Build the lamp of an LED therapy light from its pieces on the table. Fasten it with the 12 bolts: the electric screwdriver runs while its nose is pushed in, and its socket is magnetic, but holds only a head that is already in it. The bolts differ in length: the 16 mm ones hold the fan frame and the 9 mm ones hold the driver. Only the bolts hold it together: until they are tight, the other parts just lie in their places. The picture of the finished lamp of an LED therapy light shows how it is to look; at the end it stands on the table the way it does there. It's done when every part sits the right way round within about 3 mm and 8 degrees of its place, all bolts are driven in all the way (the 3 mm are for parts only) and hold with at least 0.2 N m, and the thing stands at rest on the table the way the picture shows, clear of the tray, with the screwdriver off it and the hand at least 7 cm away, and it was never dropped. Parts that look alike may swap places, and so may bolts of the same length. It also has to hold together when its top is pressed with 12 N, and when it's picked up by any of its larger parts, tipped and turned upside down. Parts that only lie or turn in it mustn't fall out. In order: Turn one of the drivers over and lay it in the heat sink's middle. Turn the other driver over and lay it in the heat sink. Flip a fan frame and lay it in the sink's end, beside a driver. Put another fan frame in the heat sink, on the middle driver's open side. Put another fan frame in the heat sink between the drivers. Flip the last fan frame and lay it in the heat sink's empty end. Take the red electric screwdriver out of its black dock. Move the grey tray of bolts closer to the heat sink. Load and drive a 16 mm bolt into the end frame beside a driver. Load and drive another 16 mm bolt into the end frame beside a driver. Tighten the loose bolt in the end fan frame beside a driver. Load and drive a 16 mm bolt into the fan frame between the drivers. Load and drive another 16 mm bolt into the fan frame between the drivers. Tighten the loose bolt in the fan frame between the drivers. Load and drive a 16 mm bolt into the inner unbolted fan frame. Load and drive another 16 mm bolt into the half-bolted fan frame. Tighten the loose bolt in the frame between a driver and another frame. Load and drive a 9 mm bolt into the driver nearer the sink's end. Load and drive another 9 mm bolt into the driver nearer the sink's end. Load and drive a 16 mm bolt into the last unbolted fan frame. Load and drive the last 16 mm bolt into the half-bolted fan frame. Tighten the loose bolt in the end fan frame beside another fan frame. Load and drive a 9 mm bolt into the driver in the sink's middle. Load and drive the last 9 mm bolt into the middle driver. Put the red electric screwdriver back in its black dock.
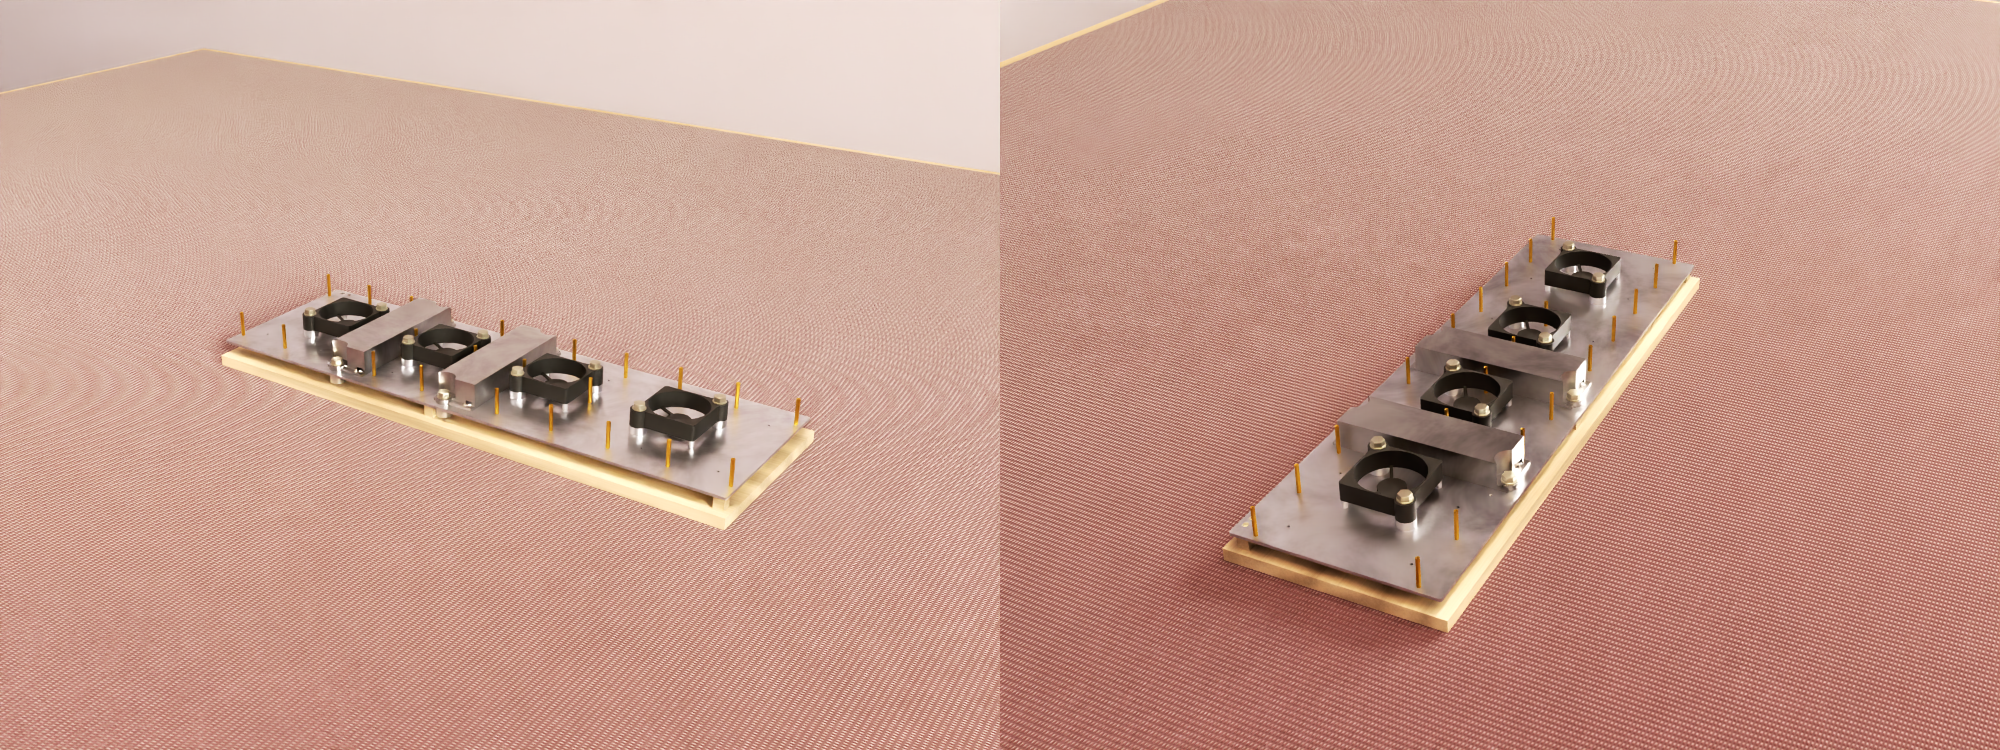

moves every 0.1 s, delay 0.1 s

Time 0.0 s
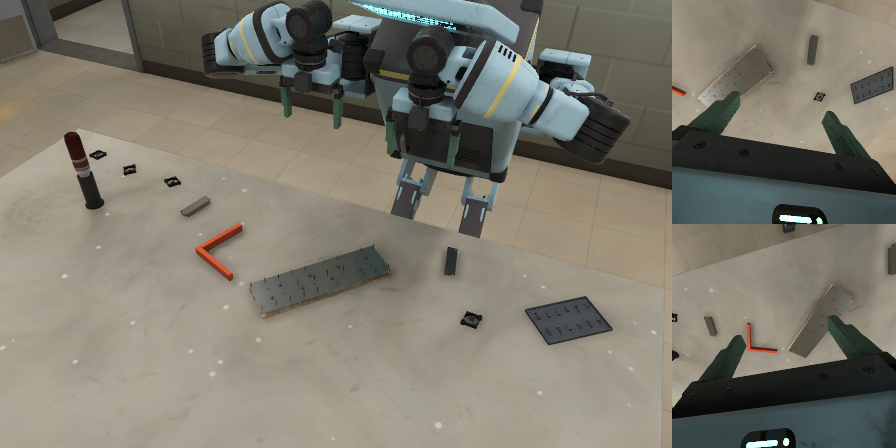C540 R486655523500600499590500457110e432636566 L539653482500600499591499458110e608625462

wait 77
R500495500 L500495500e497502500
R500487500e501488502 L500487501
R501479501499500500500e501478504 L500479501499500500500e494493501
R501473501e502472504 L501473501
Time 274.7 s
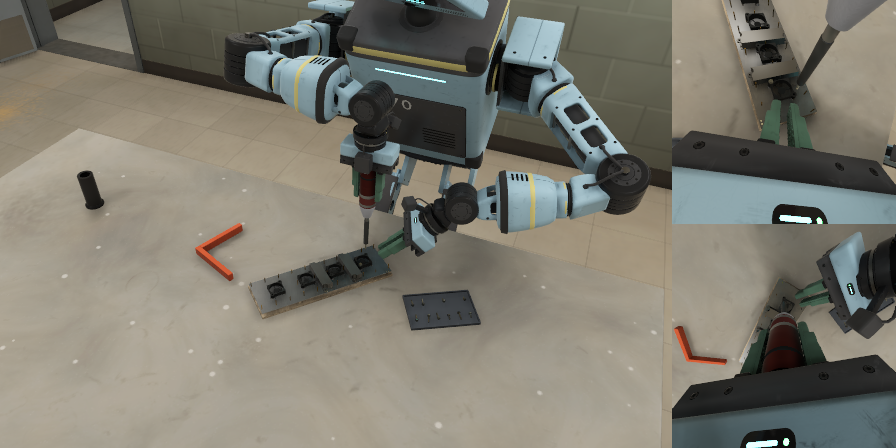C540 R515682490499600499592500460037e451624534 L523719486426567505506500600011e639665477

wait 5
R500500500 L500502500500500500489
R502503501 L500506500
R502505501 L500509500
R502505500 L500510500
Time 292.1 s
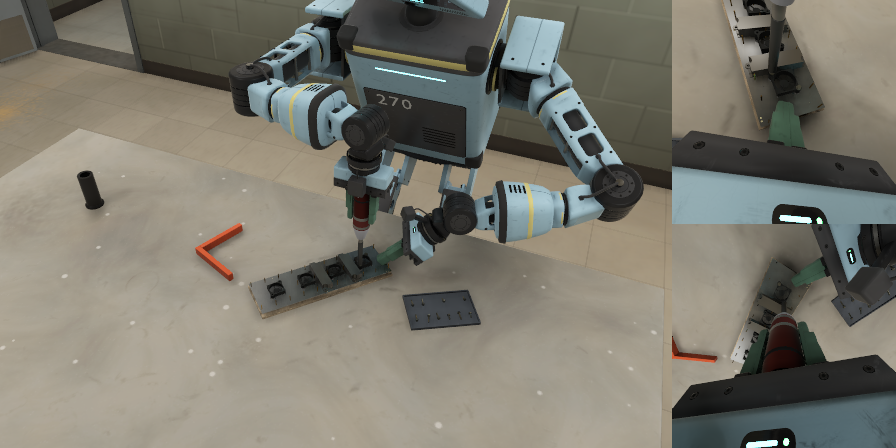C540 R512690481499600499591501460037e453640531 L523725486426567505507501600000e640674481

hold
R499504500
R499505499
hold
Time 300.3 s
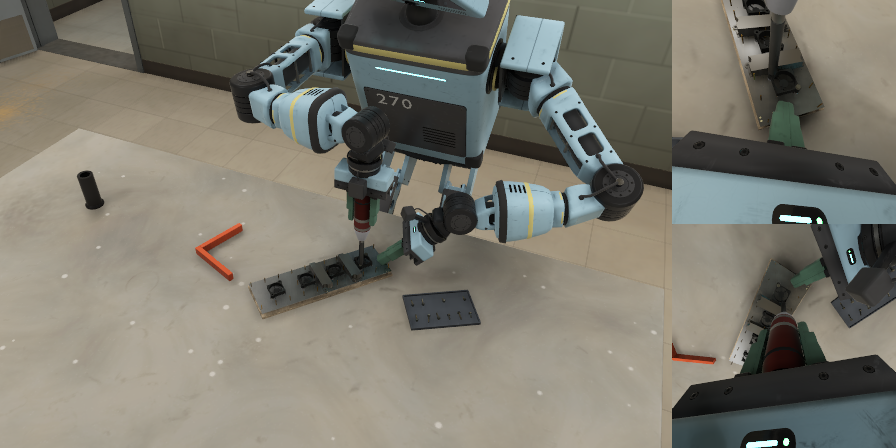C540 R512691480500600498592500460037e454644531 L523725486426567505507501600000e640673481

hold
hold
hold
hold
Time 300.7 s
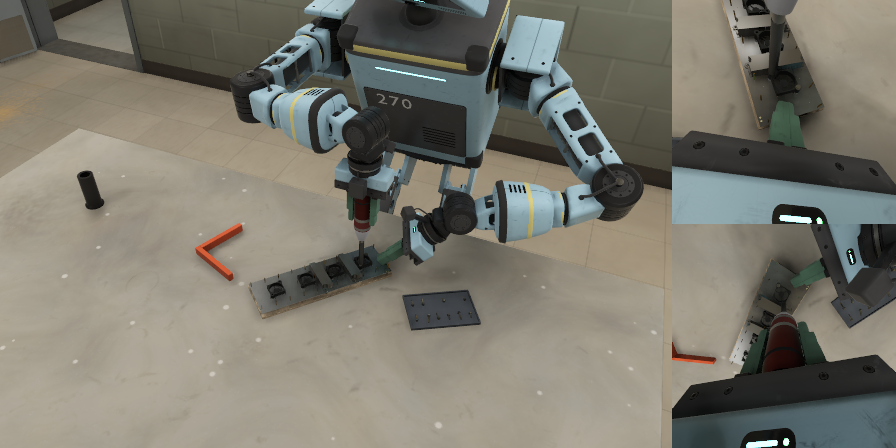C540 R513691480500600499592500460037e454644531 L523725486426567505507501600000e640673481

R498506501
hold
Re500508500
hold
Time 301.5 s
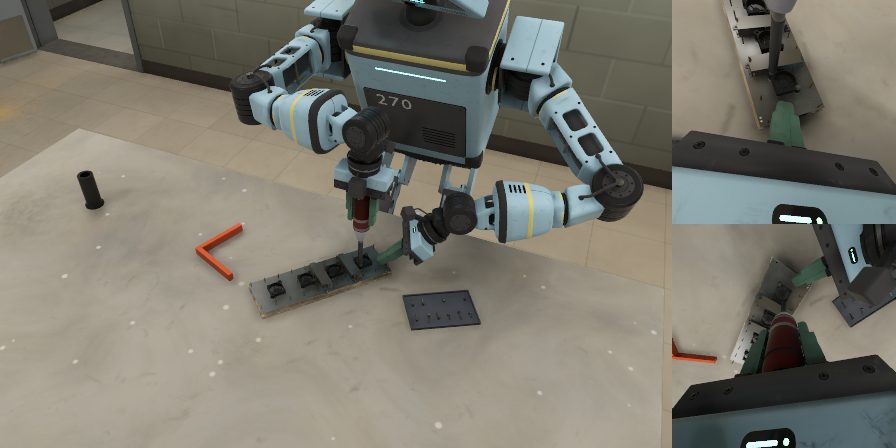C540 R512691481499600499592501460037e454645531 L523725486426567505507501600000e640674481

hold
L500505499
hold
R500505500 L501505500
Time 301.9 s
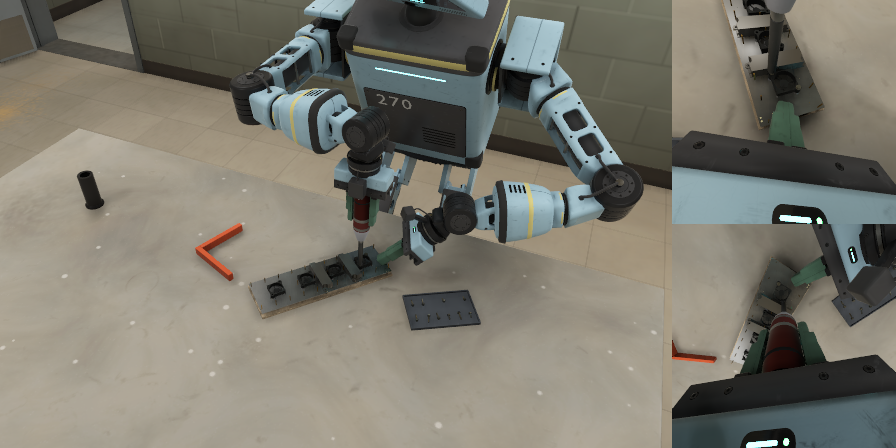C540 R512691481499600499592501460037e454645531 L523725486426567505507501600000e640674481

hold
hold
hold
R500503501
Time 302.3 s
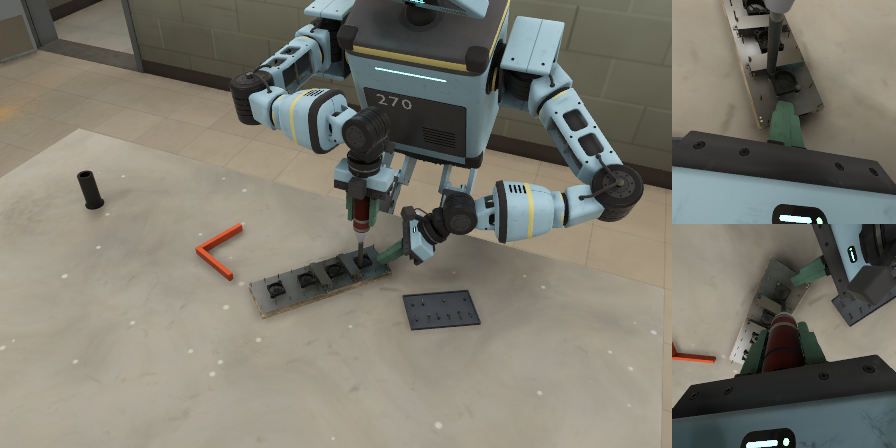C540 R512691481499600499591501460037e454645531 L523725486426567505507501600000e640674481

R501501500
R500500499
R498498499
R498497499
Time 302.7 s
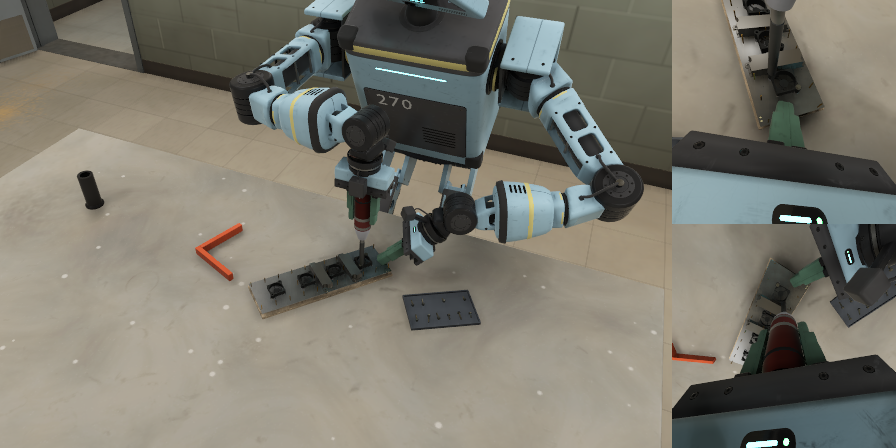C540 R512690481499600499591500460037e454644531 L523725486426567505507500600000e640674481

R499496499
R501495500
L501504500
hold
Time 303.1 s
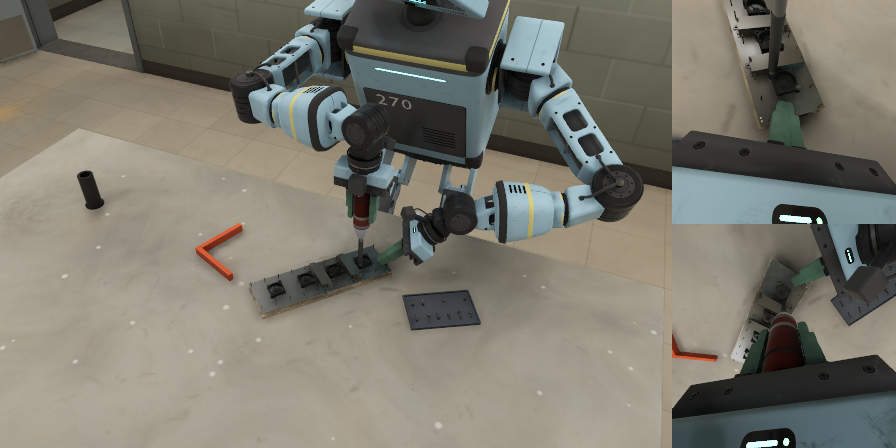C540 R512689481499600499591501460037e454643530 L523725486426567505507500600000e640674481

L501505500
hold
hold
hold
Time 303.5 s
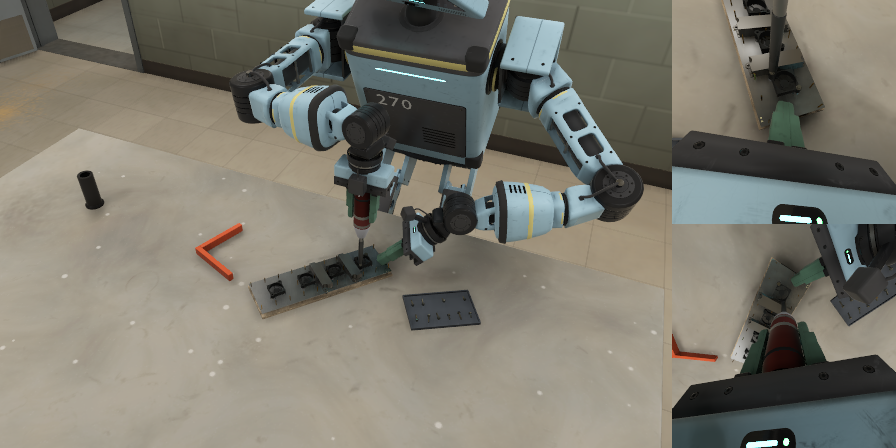C540 R512689481499600499591501460037e454643530 L523725486426567505507501600000e640674481

hold
hold
hold
hold
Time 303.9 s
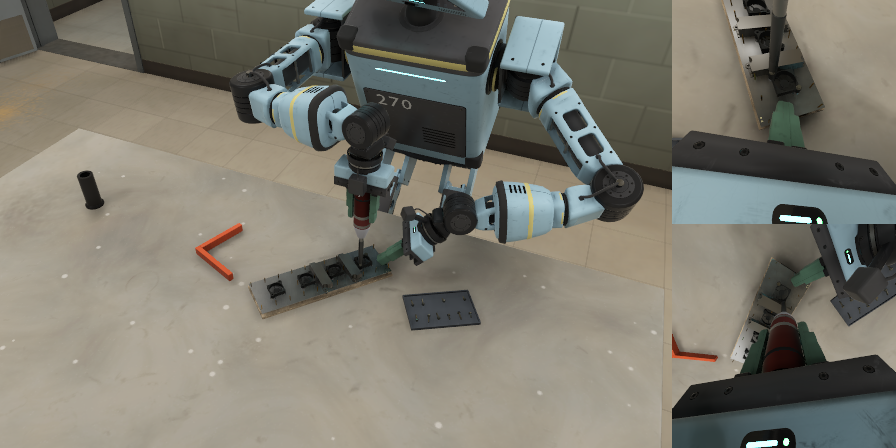C540 R512689481499600499591501460037e454643531 L523725486426567505507501600000e640674481

hold
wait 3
R500501499
R499504499
R499506499
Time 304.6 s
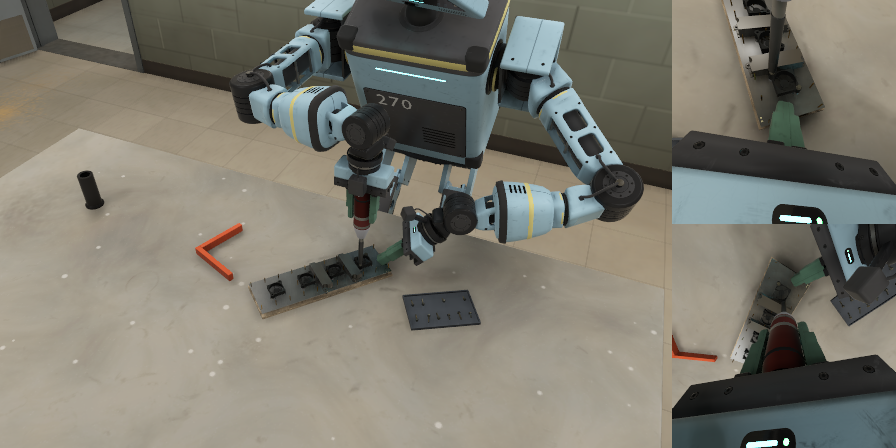C540 R512690480499600499591501460037e454644531 L523725486426567505507501600000e640674481

R500505500
R500506500
hold
hold
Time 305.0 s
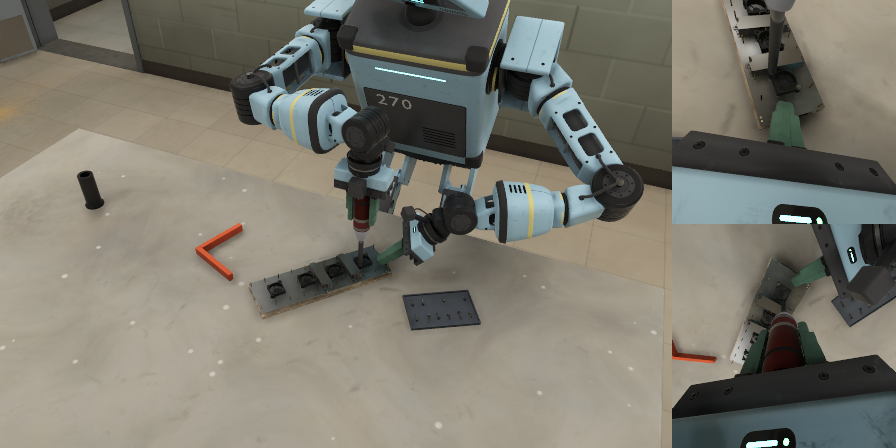C540 R512691480499600499592500460037e454645531 L523725486426567505507501600000e640674481

R499503499
R499504499
hold
R500504500
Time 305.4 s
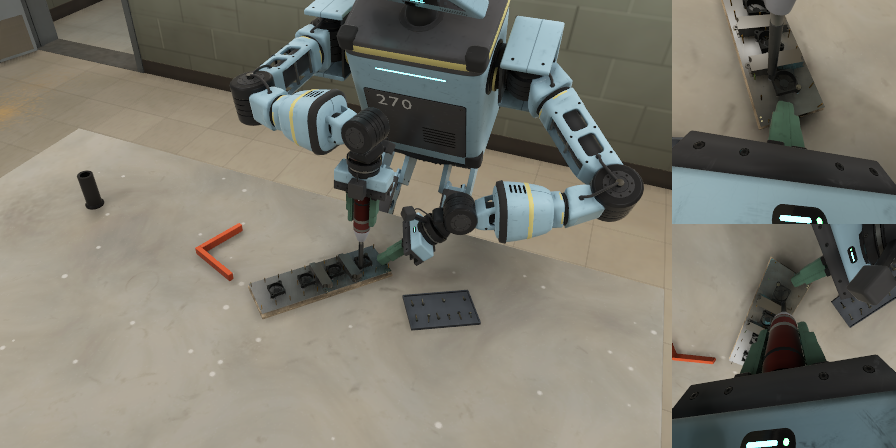C540 R512691480499600499592500460037e454645531 L523725486426567505507501600000e640674481

R500504500
hold
R499505499
hold
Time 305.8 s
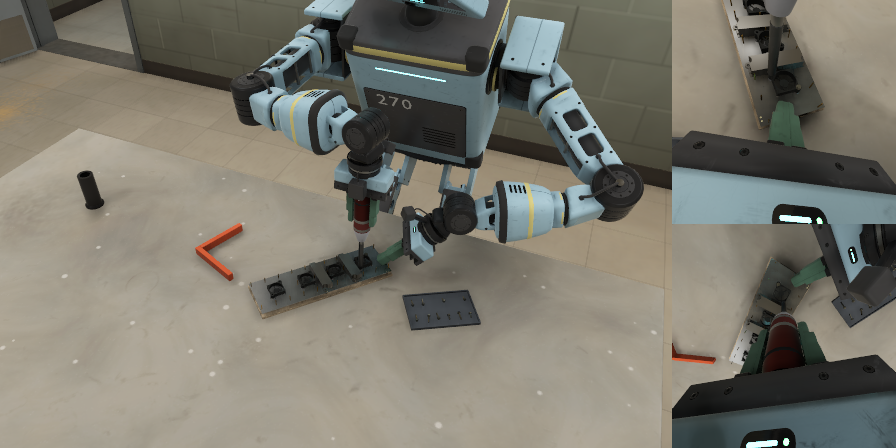C540 R512691480499600499592500460037e454645531 L523725486426567505507501600000e640674481

hold
hold
hold
R499505500
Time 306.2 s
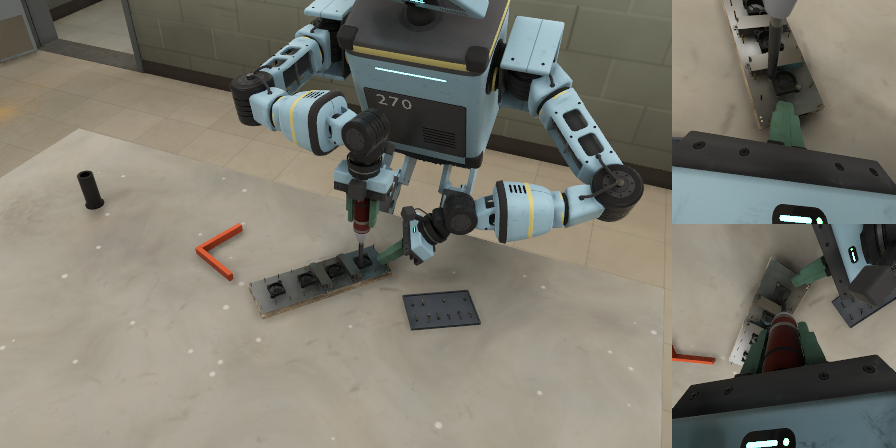C540 R512691480499600499592500460037e454645531 L523725486426567505507501600000e640674481

hold
hold
hold
hold
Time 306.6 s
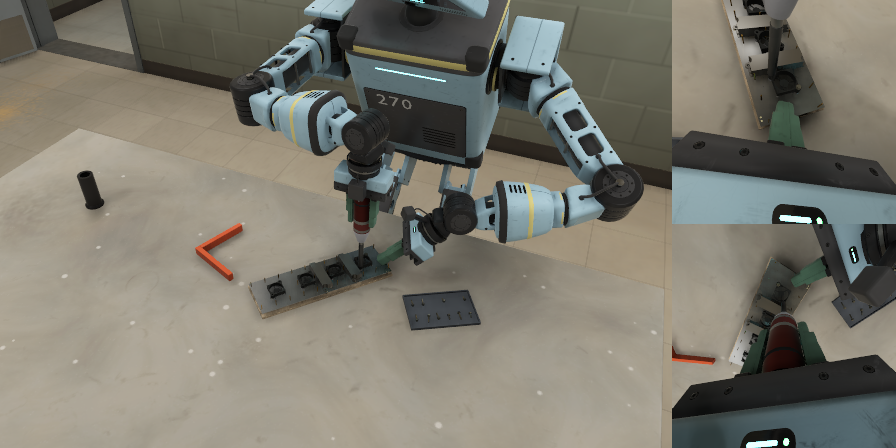C540 R512692480499600499592500460037e454645531 L523725486426567505507501600000e640674481

R500505499
hold
hold
hold
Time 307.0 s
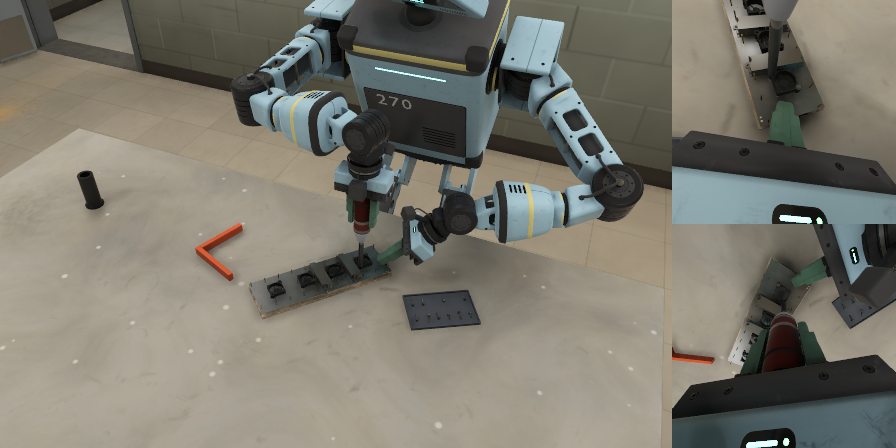C540 R512692480499600499592501460037e454645531 L523725486426567505507501600000e640674481

hold
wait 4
R499505500
hold
hold
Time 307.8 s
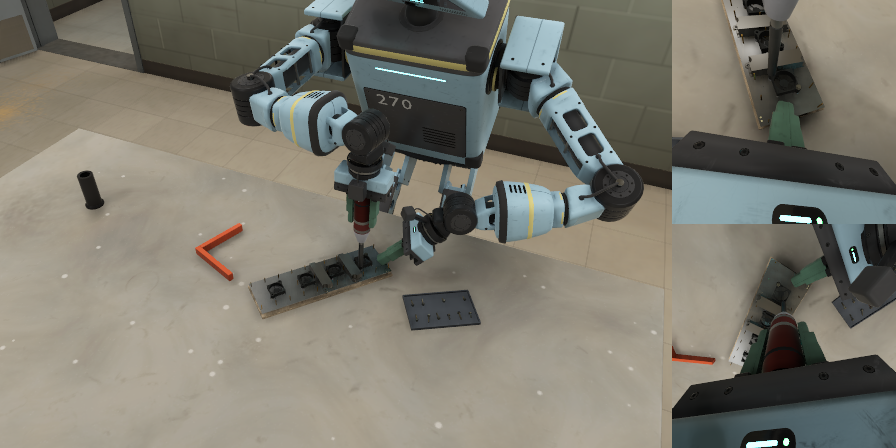C540 R512692480499600499592500460037e454645531 L523725486426567505507501600000e640674481

R499504499
R499502499
R499500499
R499499499
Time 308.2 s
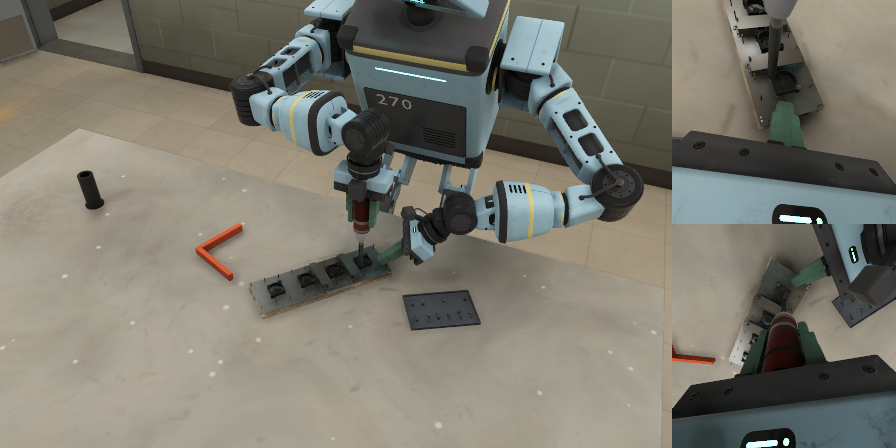C540 R512691480499600499592500460037e454645531 L523725486426567505507501600000e640674481

R499498499
R499496499
R499494500
R499491500 L501504500
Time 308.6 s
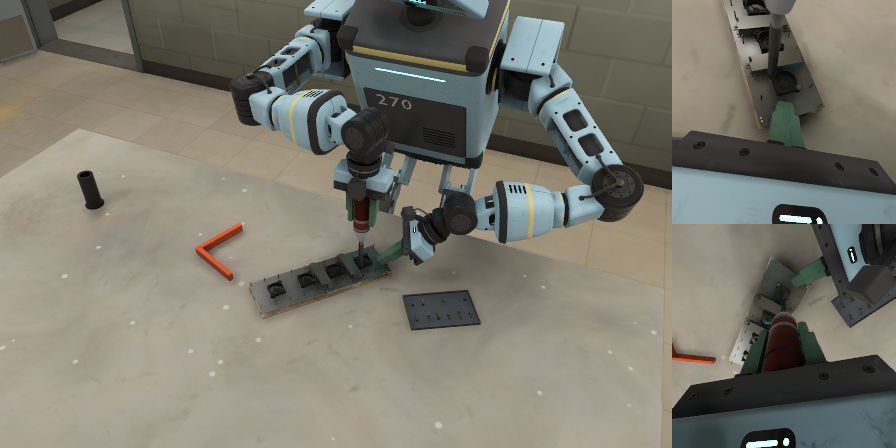C540 R512690480500600499592500460037e454645531 L523725486426567505507500600000e640674481

R500490500
R501493499
R501494499
L501505501
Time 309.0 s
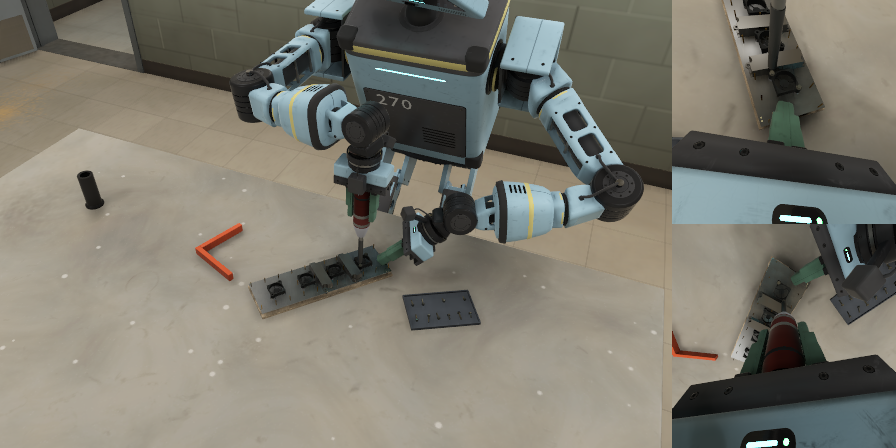C540 R512687480499600499591501460037e454643530 L523725486426567505507500600000e640674481

hold
hold
L501505500
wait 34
L501504500
hold
hold
hold
hold
hold
hold
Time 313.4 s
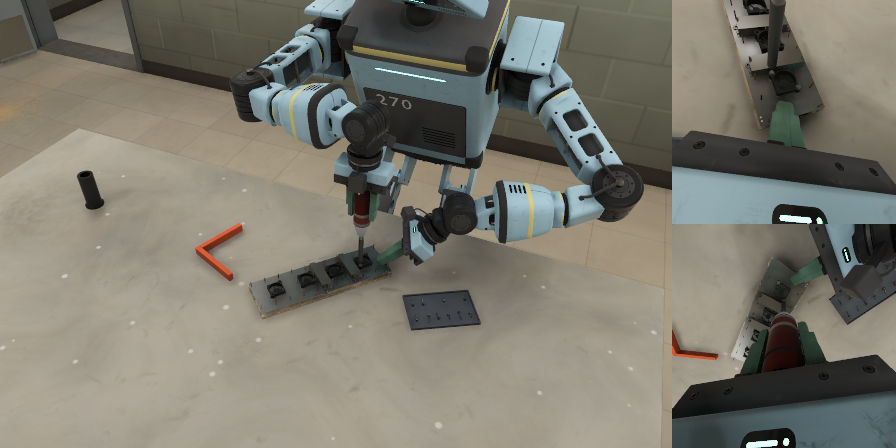C540 R512687480499600499591501460037e454643530 L523725486426567505507500600000e640674481

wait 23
R500497499 L502499500
R500494499 L503490500
R500490500 L506481498501499498514
R500486501 L512478495504496496508
R502485504499501498500 L516483488510489492500
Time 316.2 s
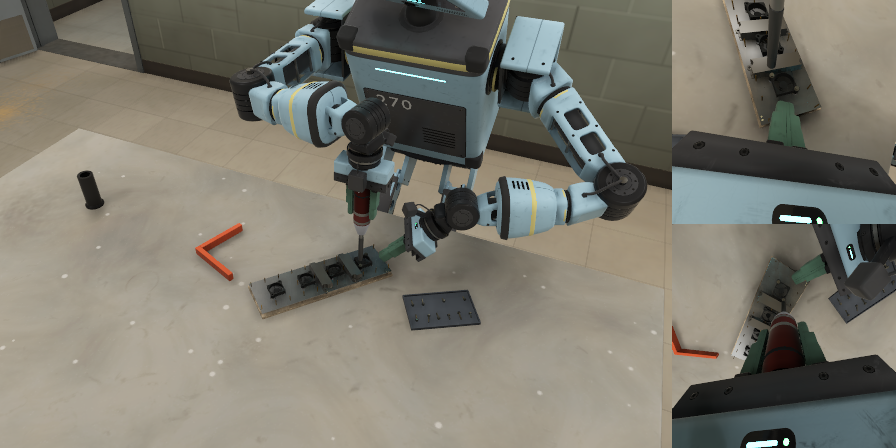C540 R512684480499600499591501460037e454641530 L525720485428569505505499600013e642670480

R505486508498502495500 L517494481517482487500e501486495
R506489513497503492500 L517501477519477484500
R507490518496504490500 L516502476519475482500
R509491521496505488500 L516501476518473482500
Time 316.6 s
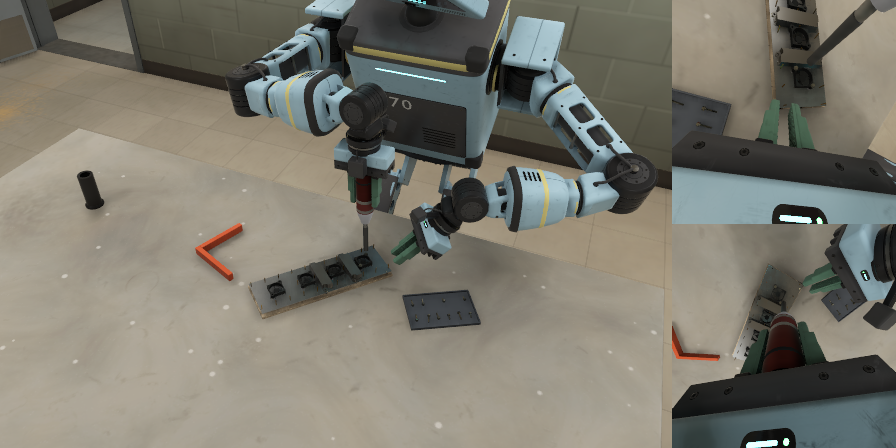C540 R514679484508600495590491457037e449641534 L533717477441581504474477594006e641665478

R510491522496505487500 L517501476516472483500
R510492520496504487500 L517501475514471483500e488489492
R509492518496504488500 L517501475512470483500
R509493517497504489500 L516500475510470483500
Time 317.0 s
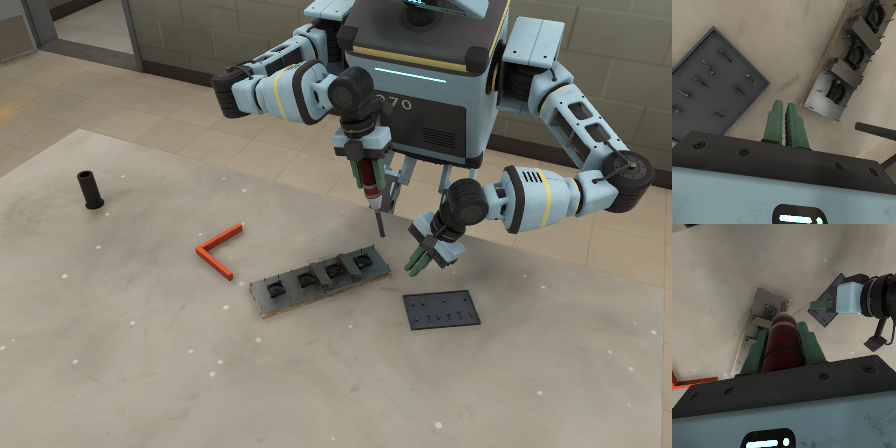C540 R519676493526596487583472452037e441646540 L540718466462593503432470567006e636661475

R508493516497503490500 L516501476508469483500
R507494514498502491500 L517500476506468483500
R506494512498502492500 L517500476505468483500
R505496510499502493500 L515503478503471485500
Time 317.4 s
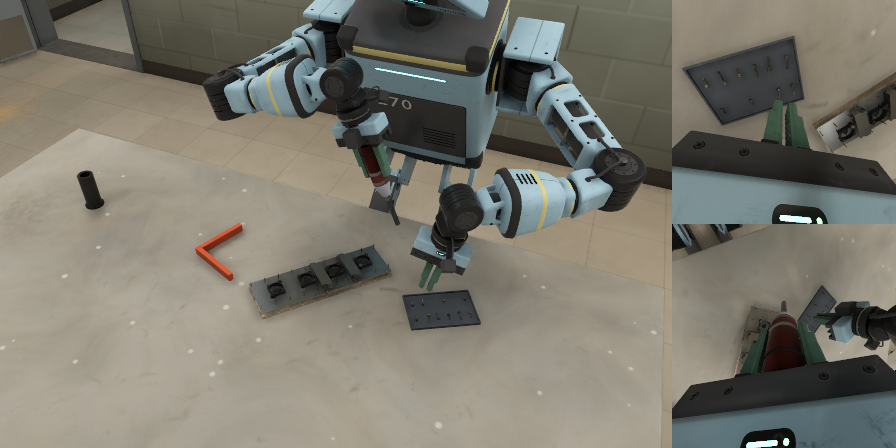C540 R522673500538591482576458450037e436650544 L547718456486599502404486524006e629658472

R504497508499502495500 L512511483501477488500
R504498507499501496500 L508514489500485492500
R503498505499501497500 L504512495499493496500
L501508498
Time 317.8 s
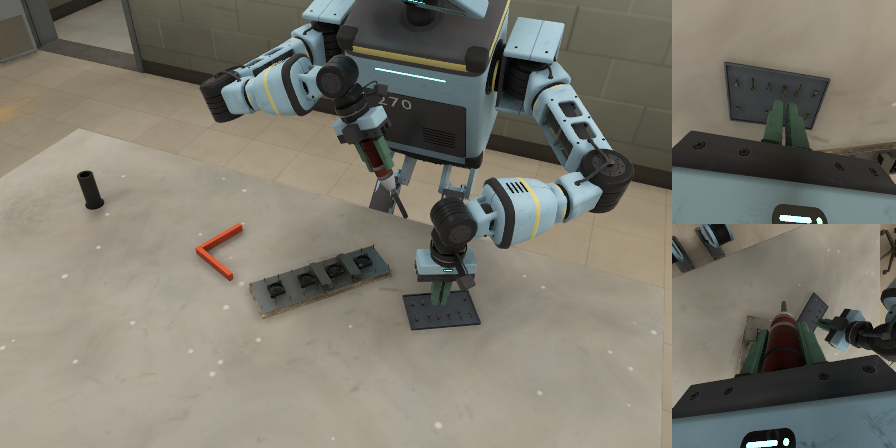C540 R524672503544587479571452449037e434652547 L552722449501600502400501494006e625659471

R500498501500500499500 L500505500
L500503500
L500503500
hold
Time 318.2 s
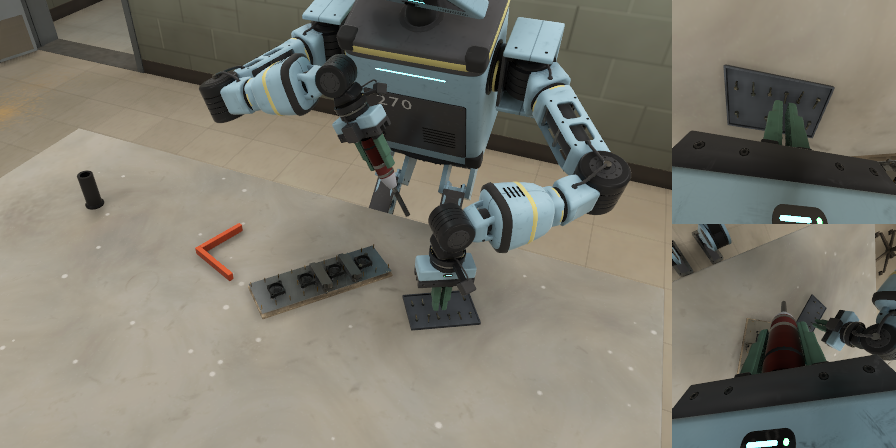C540 R524672503545587479570451449037e434652547 L552724449501600501400501493006e625660471

hold
hold
hold
hold
hold
hold
hold
hold
hold
hold
hold
R500499500
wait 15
L500502501500498500500
L500505502500496500500
